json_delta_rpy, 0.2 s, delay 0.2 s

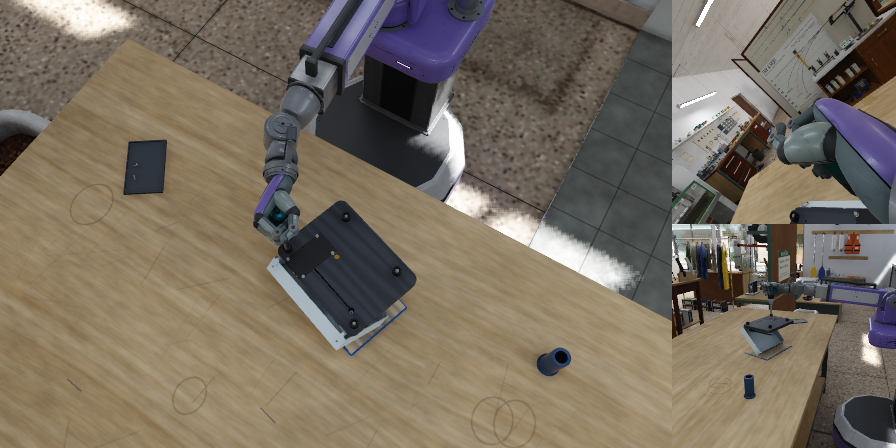R 747 210 343, 34 94 -5, 94 -34 8, 0, tips 35 65 102, 18 32 74, 6 29 74, -8 26 68, -18 28 69. Base. Camera 1023 477 1300, -33 -22 -92, -53 85 -2

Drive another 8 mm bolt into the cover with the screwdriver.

{}
